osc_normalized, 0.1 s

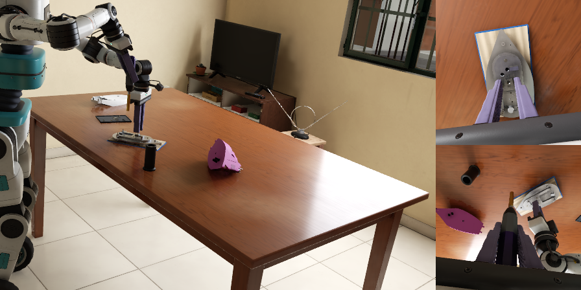R 467 -170 309, 42 18 -89, -37 93 1, 29. L 516 -14 60, 0 0 -100, -43 -90 0, 24. Base. Camera 335 -2084 726, 24 92 -32, 97 -21 12

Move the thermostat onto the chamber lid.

[0.000, 0.000, 0.000, 0.000, 0.000, 0.000, 0.70, 0.000, -0.002, 0.036, 0.000, 0.000, 0.000, 0.62, 0.000, 0.000, 0.000]
